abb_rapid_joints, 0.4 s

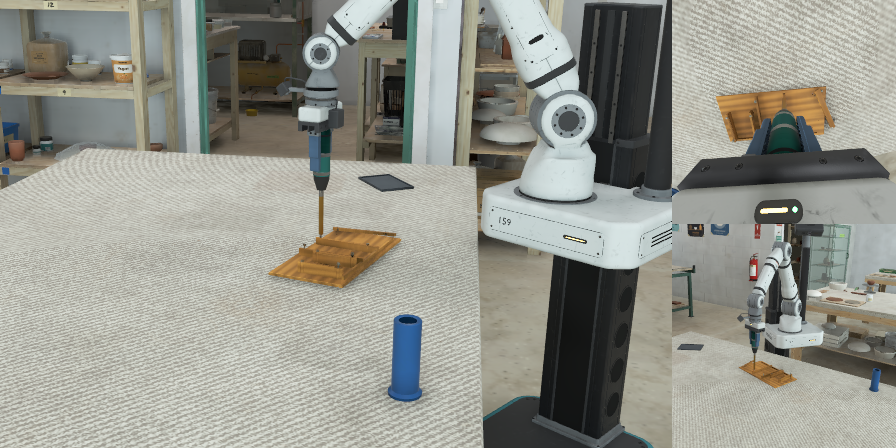R joints 47 23 112 0 44 23, 384 -353 943, 0 0 -100, -94 -34 0, 35. Torso joints 480. Base. Camera 1557 851 1335, -68 -67 -30, -71 71 1
MoveAbsJ [47.4,23.1,112.3,0.0,44.3,22.6], vmax, fine, tool0;
g_MoveTo 35.2;
Set_torso [480.2];
Set_base [0.0,0.0,0.0];

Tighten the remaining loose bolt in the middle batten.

MoveAbsJ [47.6,23.1,112.4,0.2,44.3,22.3], vmax, fine, tool0;
g_MoveTo 25.4;
